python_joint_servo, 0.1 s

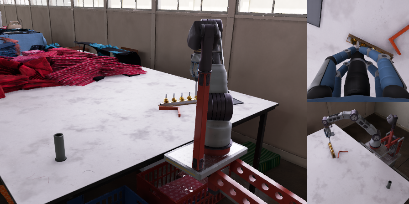R joints 42 39 69 0 72 -139, 807 -451 198, 0 -1 -100, -12 99 -1, 5, tips 19 -11 146, 18 10 145, -18 10 145, -18 -12 146. Torso joints 297. Base. Camera -368 975 635, 71 -63 -33, -66 -75 2
arm.servo_j([0.740, 0.675, 1.199, 0.002, 1.264, -2.430])
arm.gripper.move(0.005)
arm.move_thumb(0.019, -0.011, 0.146)
arm.move_index(0.018, 0.010, 0.145)
arm.move_middle(-0.018, 0.010, 0.145)
arm.move_ring(-0.018, -0.012, 0.146)
torso.move(0.297)
base.move(0.000, 0.000, 0.000)

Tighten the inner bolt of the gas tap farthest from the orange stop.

arm.servo_j([0.745, 0.666, 1.226, 0.002, 1.245, -2.434])
arm.gripper.move(0.000)
arm.move_thumb(0.016, 0.005, 0.138)
arm.move_index(0.026, -0.012, 0.133)
arm.move_middle(-0.010, -0.013, 0.133)
arm.move_ring(-0.010, 0.012, 0.133)
